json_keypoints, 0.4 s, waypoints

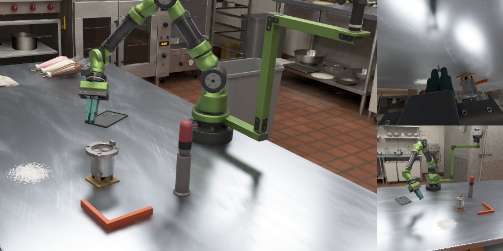R 380 -159 79, 38 46 -80, -77 64 1, 6. Camera 1037 1230 657, -57 -74 -36, -81 59 6
{"arm": {"points": [334.6, -214.3, 175.0, 390.3, -167.4, 78.8, 370.3, -150.6, 78.9]}}

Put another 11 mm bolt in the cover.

{"arm": {"points": [403.5, -148.7, 178.9, 443.9, -61.7, 106.0, 424.8, -55.1, 106.1]}}
